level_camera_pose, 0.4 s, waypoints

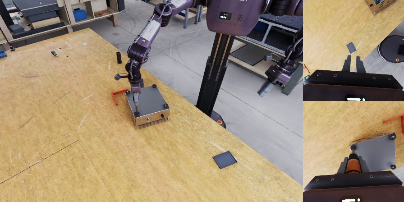R -86 715 760, -1 100 0, -15 0 99, 32. L 509 575 641, -39 91 -17, 20 26 94, 15. Base. Camera 1748, 0 70 71, 100 0 0
R478679440499600500485500599032 L627644410461591483520526594015 B500500500

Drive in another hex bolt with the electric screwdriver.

R478677440500600500484500599000
